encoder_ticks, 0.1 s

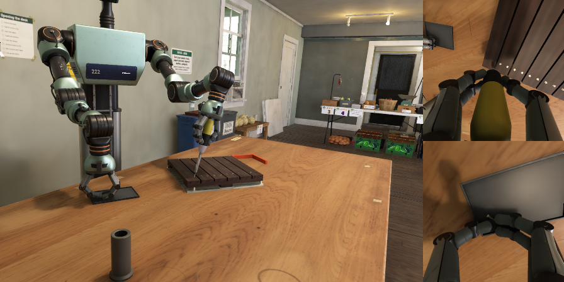R joints 41 -5 47 -4 -87 -69, 617 -186 769, 0 0 -100, 29 96 0, 4, tips 0 -11 129, 12 10 130, -12 10 130. L joints 51 0 58 16 -107 -82, 655 175 938, 2 -27 -96, -5 96 -27, 23, tips 0 21 145, 12 -20 146, -12 -20 146. Torso joints 722. Base. Camera 1544 -415 1168, -80 56 -21, 56 83 5
2510,1987,2581,2003,1053,1259,4,0,-11,129,12,10,130,-12,10,130,2628,2047,2707,2231,833,1119,23,0,21,145,12,-20,146,-12,-20,146,722,0,0,2048

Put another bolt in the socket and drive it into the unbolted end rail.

2512,1989,2565,2005,1068,1259,3,0,-9,129,12,8,130,-12,8,130,2627,2049,2707,2233,834,1117,9,0,0,137,12,-4,140,-12,-3,139,722,0,0,2048
